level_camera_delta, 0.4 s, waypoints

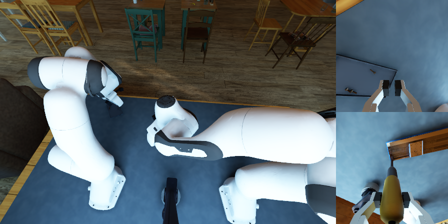R -6 672 334, 0 100 1, 79 -1 61, 34. L -370 829 671, 38 93 -4, 73 -32 -60, 9. Camera 904, 0 81 59, 100 0 0

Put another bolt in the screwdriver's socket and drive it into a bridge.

R501503499499500500466 L421521530496464540501
